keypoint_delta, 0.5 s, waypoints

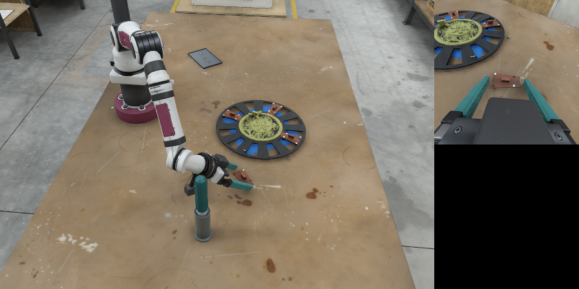R 71 785 686, 67 66 35, 46 0 -89, 79. Camera 1563, 0 69 72, 100 0 0

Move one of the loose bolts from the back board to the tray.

R514455525450527497480519528
